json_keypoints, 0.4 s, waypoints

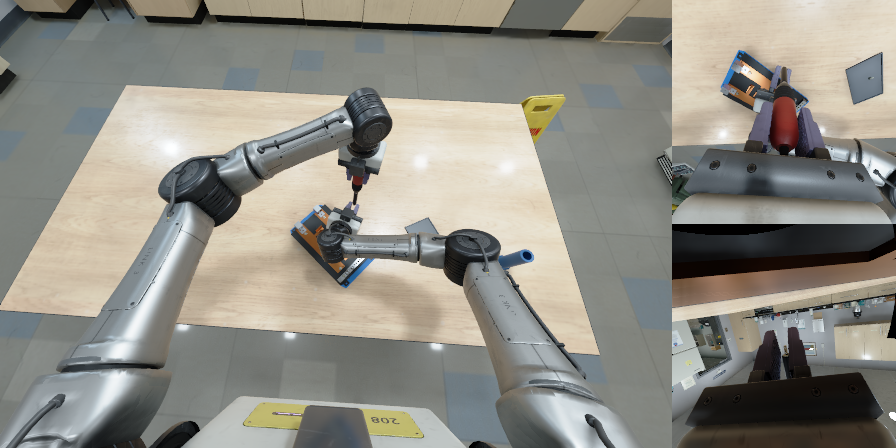R 528 -34 70, 85 -33 -42, 36 93 0, 13. L 541 -37 254, -1 -1 -100, -25 -97 1, 29. Base. Camera 216 3 735, 36 2 -93, 5 -100 0
{"right": {"points": [426.5, 5.4, 120.0, 522.4, -49.2, 70.2, 534.4, -18.1, 70.2]}, "left": {"points": [542.2, -35.8, 373.8, 534.7, -60.8, 254.0, 546.8, -12.9, 253.5]}, "base": [0.0, 0.0, 0.000]}

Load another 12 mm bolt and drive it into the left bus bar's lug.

{"right": {"points": [421.4, 7.3, 118.8, 517.7, -47.3, 69.6, 529.6, -16.2, 69.6]}, "left": {"points": [542.1, -35.8, 375.1, 538.6, -46.6, 255.2, 543.6, -27.2, 255.0]}}
